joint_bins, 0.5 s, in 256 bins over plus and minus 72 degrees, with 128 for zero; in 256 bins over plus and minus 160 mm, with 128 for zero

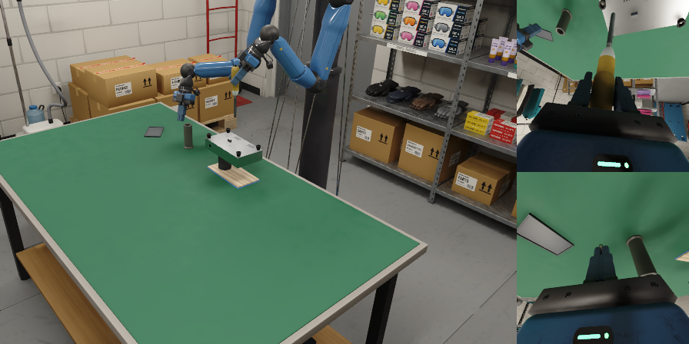R joints 18 6 86 14 -76 -44, 525 -307 99, 33 14 -93, -41 91 -1, 2. L joints -14 8 132 11 -103 -9, 508 67 383, 53 -32 -79, 50 87 -2, 39. Torso joints 790. Base. Camera 1665 1482 965, -60 -64 -48, -75 67 3

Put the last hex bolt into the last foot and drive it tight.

117 116 142 163 138 171 0 141 128 131 133 124 123 0 128 128 128 128
